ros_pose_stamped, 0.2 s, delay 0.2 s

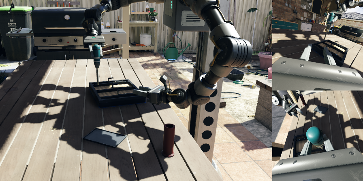R 520 74 239, -20 74 -64, 96 27 0, 36. L 313 323 131, 81 -58 -2, -58 -81 1, 40. Base. Camera 407 1458 543, -7 -94 -34, -100 7 2
right_pose: {position: {x: 0.5198, y: 0.0742, z: 0.2392}, orientation: {x: -0.550, y: -0.721, z: -0.255, w: 0.336}}
right_gripper: {position: 0.0360}
left_pose: {position: {x: 0.3125, y: 0.3226, z: 0.1312}, orientation: {x: 0.681, y: -0.216, z: 0.666, w: 0.216}}
left_gripper: {position: 0.0405}
base: {forward: 0.0000, left: 0.0000, turn_left: 0.000}

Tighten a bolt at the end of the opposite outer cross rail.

right_pose: {position: {x: 0.5001, y: 0.1432, z: 0.2615}, orientation: {x: -0.549, y: -0.721, z: -0.255, w: 0.337}}
right_gripper: {position: 0.0265}
left_pose: {position: {x: 0.3122, y: 0.3225, z: 0.1311}, orientation: {x: 0.681, y: -0.217, z: 0.666, w: 0.216}}
base: {forward: 0.0000, left: 0.0001, turn_left: 0.000}
